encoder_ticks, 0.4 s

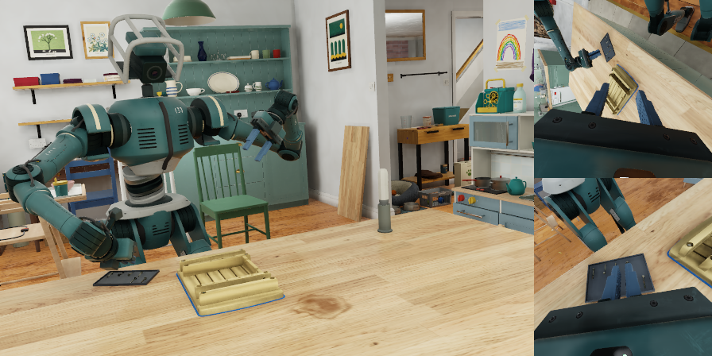R joints 61 49 -81 65 -52 101 -123, 393 -264 64, -59 60 -53, 71 70 1, 10. L joints 42 54 -18 120 108 -92 55, 375 173 290, 0 -70 -71, 0 71 -70, 48. Torso joints 372. Base. Camera 1581 -668 447, -79 58 -16, 60 80 -8
2739,2605,1124,2783,1455,3196,645,10,2525,2665,1839,3412,3282,1006,2679,48,372,0,0,2048

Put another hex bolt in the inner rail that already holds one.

2710,2596,1118,2721,1452,3219,590,10,2525,2665,1839,3412,3282,1006,2678,48,372,0,0,2048
